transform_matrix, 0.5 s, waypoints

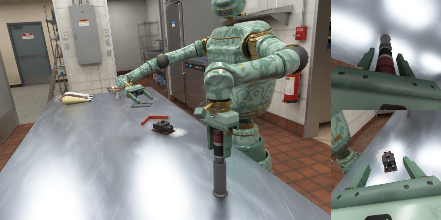R 543 -135 159, -42 81 -42, 89 47 0, 84. L 480 577 153, 2 0 -100, 22 -98 0, 57. Base. Camera 804 1164 480, -27 -92 -28, -95 30 -8
right matrix: -0.196 0.885 -0.422 0.543 0.367 0.466 0.805 -0.135 0.909 0.002 -0.416 0.159; gripper: 0.084
left matrix: 0.975 0.221 0.016 0.480 0.221 -0.975 0.003 0.577 0.017 0.001 -1.000 0.153; gripper: 0.057
base: 0.000 0.000 0.000

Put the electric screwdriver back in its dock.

right matrix: -0.195 0.885 -0.423 0.543 0.368 0.466 0.805 -0.135 0.909 0.001 -0.417 0.159
left matrix: 0.975 0.222 0.016 0.480 0.222 -0.975 0.002 0.577 0.016 0.002 -1.000 0.160; gripper: 0.060
